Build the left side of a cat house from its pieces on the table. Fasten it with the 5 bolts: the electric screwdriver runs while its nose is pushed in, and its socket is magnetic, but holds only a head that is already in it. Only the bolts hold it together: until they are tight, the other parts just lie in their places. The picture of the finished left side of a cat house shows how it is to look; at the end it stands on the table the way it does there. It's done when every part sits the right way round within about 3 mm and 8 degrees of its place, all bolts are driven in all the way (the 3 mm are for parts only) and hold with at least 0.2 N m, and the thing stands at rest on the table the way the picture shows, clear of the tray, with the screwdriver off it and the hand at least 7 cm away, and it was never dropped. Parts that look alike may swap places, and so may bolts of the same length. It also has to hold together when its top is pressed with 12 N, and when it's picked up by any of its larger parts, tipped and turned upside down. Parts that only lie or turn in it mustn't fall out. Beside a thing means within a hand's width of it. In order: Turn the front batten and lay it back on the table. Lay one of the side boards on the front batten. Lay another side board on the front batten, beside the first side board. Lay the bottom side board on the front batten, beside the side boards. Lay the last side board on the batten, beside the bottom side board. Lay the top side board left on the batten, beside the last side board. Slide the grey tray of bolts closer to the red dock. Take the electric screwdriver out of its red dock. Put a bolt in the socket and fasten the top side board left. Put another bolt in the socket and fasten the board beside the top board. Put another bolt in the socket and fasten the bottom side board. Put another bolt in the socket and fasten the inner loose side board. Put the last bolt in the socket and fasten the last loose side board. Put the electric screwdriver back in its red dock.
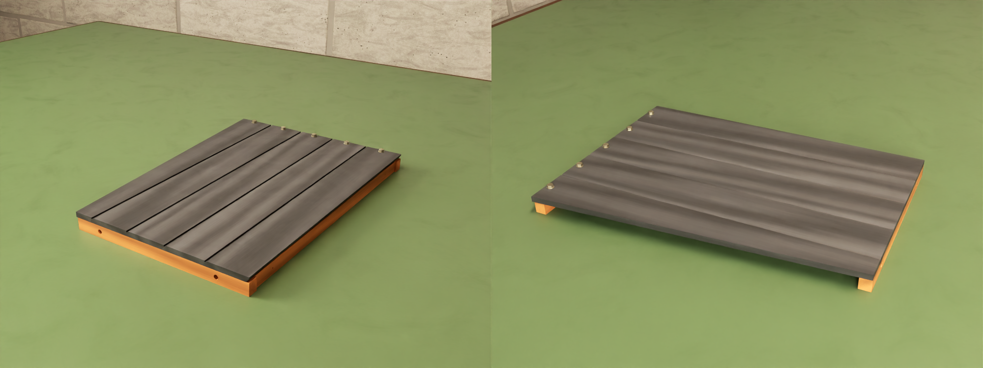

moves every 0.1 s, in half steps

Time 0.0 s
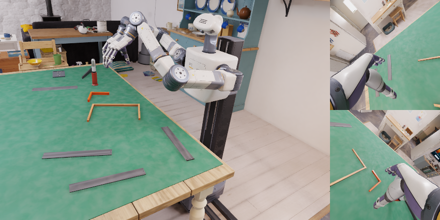C528 R420607639499600500415500448096t515488623i521606624m504606625r487607622l472604602e494584710 L445587531499600500585501553096t515512623i521394624m504394625r487393622l472396602e516592502

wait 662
R502500496498500499500
R504502486491502496500
R507504473484502491500e494506498
R512506457476504485500e493506497
R517506444467506480500e490510498
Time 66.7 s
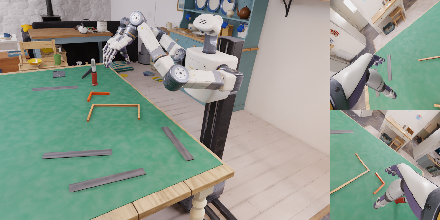C528 R421607635503600493414499449096t515488623i521606624m504606625r487607622l472604602e493585709 L445587531499600500585501553096t515512623i521394624m504394625r487393622l472396602e516592503

R523502431457508473500e487516499
R529498423449510467500e486520496
R531490417444512459500e484524496
R533482412439516450500e483528495
R533468412435518439500e481528494
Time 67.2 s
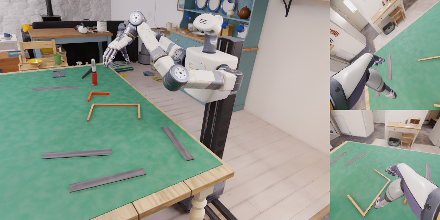C528 R429605613530580448410506457096t515488623i521606624m504606625r487607622l472604602e489590708 L445587531499600500585501553096t515512623i521394624m504394625r487393622l472396602e516592503

R532458416430520429500e481532494
R524446423429522417500
R513438434428522408500
R499436447428522398500
R481434464429522387500e486540492
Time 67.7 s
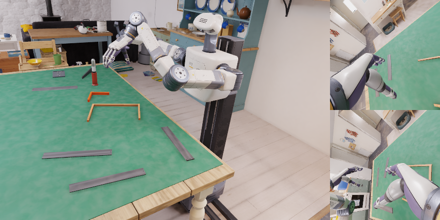C528 R435588593548502412422546458096t515488623i521606624m504606625r487607622l472604602e484599707 L445587531499600500585501553096t515512623i521394624m504394625r487393622l472396602e516592502

R465442481431520377500e486546492
R446454494430516368500e489550491
R430472507433514362500e491548492
R419492517434512359500e495548491 Le500496496
R415516525434508354500
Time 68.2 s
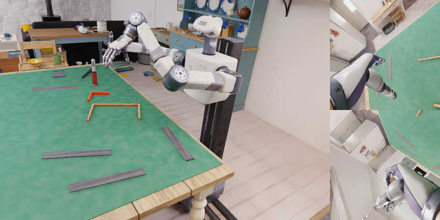C528 R418576593486427433488568428096t515488623i521606624m504606625r487607622l472604602e482611705 L445587531499600500585501553096t515512623i521394624m504394625r487393622l472396602e516592503

R418538530435506353500
R429560528436504353500
R445568527439506359500
R466574523442506366500
R487574516447506375500
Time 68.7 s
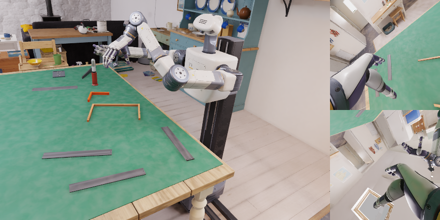C528 R399592601409473469532500405096t515488623i521606624m504606625r487607622l472604602e483619704 L445587531499600500585501553096t515512623i521394624m504394625r487393622l472396602e516592502

R504574510453506382500
R521568507458508391500e509494508
R533562503463510397500
R546556500468510406500e508488508
R551548498472510414500e508488506
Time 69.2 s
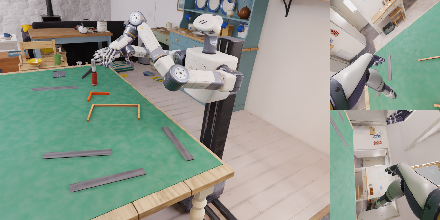C528 R405612603418550472498448414096t515488623i521606624m504606625r487607622l472604602e486619706 L445587531499600500585501553096t515512623i521394624m504394625r487393622l472396602e516592503

R554544497477512421500
R554536497482512429500e505488504
R553534499487512438500
R548526499490510448500e502488505
R542520498493510456500
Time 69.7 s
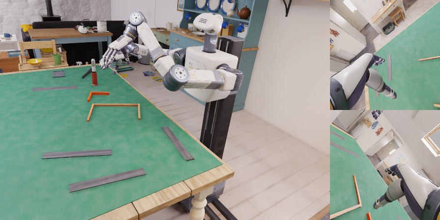C528 R419622602453582468460448425096t515488623i521606624m504606625r487607622l472604602e487617707 L445587531499600500585501553096t515512623i521394624m504394625r487393622l472396602e516592502

R536516498495508465500
R527510498496506474500e502492501
R519508502497504481500
R511504500
hold
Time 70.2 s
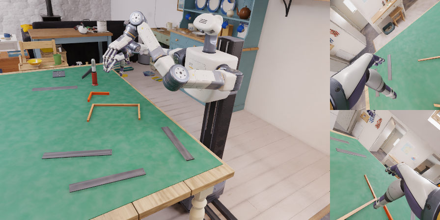C528 R427625602473590467444457429096t515488623i521606624m504606625r487607622l472604602e487616708 L445587531499600500585501553096t515512623i521394624m504394625r487393622l472396602e516592502

hold
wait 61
Rr500499500
Ri501500500m501500500r500482501l500494503
Ri502500500r501452490l503467506
Ri502500500m502500500r502437461l507440489
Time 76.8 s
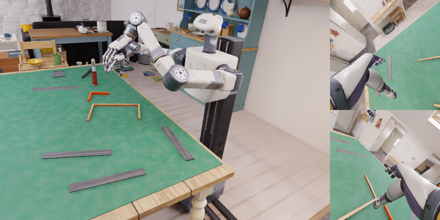C528 R427625602473590467444457429096t515488623i522605624m505606625r488585622l473594607e487615708 L445587531499600500585501553096t515512623i521394624m504394625r487393622l472396602e516592502

Rr502456449l507443460
Rr501482460l502470455
hold
Rr501500496l500502489
Rr501500495l501500495
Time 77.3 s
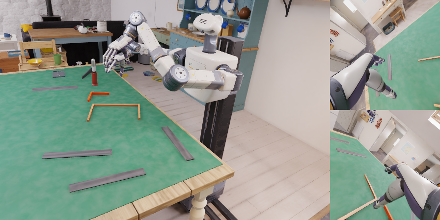C528 R427625602473590467444457429096t515488623i523606624m506606625r489540570l478539563e487615707 L445587531499600500585501553096t515512623i521394624m504394625r487393622l472396602e516592502

Rl501500497
Rr500500497
hold
hold
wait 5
R499500502e496520494
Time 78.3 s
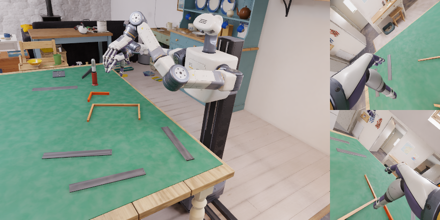C528 R427625602473590467444457429096t515488623i523606624m506606625r490540566l479539559e487615708 L445587531499600500585501553096t515512623i521394624m504394625r487393622l472396602e516592502

Re494540489
Re493554482
Re491558476
Re489566469
Re487570464
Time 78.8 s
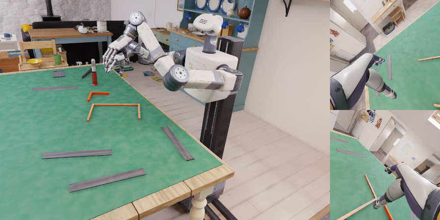C528 R427625602473590467444457429096t515488623i523606624m506606625r490540566l479539559e485628703 L445587531499600500585501553096t515512623i521394624m504394625r487393622l472396602e516592502

Re487572455
Re487572449
Re489554459
hold
hold
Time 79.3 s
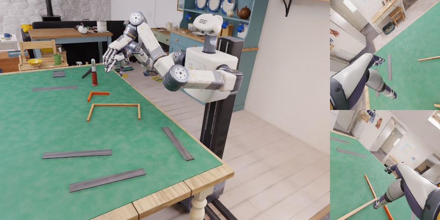C528 R427625602473590467444457429096t515488623i523606624m506606625r490540566l479539559e483643693 L445587531499600500585501553096t515512623i521394624m504394625r487393622l472396602e516592502

R500500500
hold
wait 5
Rt500504501i501494501m500495500
R500506500503498499500t500512501i501485501m500488500
R500514500505494498500i500486501m500488500
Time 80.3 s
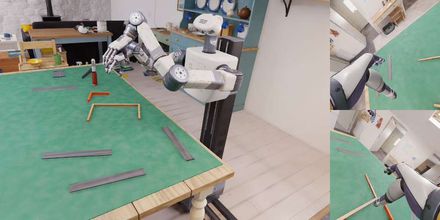C528 R427626602473591468444458428086t515496624i524595626m506598625r490540566l479539559e483643694 L445587531499600500585501553096t515512623i521394624m504394625r487393622l472396602e516592502

R498526499510488496500t500513500i500489500m500488500
R498538499515482496500t500512500i500489500m500488500
R496550498519476495500t500514500i500489500m500488500
R499560497522474494500t500513500i500489500m500488500
R499564497523472492500t500512500i500490500m500488500
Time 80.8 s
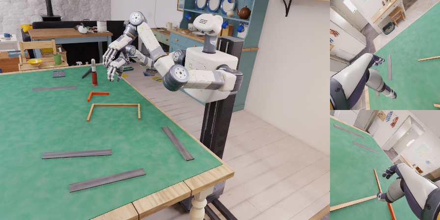C528 R427638602482596478457472414049t515515624i524578626m506580625r490540566l479539559e482640694 L445587531499600500585501553096t515512623i521394624m504394625r487393622l472396602e516592502

R499564497523468492500t500508500i500495500m500495500
R498564499520468493500t500502500i500496500m500495500
R497564501518468493500t500502500
R498564499516468494500t500503499i500496499m500497499r500500499
R499564497514466493500t500511498i499494498m500494498r500500497l500500498
